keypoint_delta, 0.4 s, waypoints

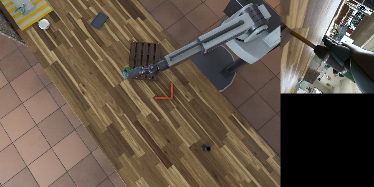R -143 1268 454, -73 26 64, -63 11 -77, 0, tips 65 96 78, 21 43 87, 5 34 82, -11 34 77, -28 41 73. Base. Camera 1434, -2 98 21, 100 2 0

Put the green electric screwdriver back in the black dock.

R499500494501496503501497503t500499501i500498494m500500492r500500494l500499499
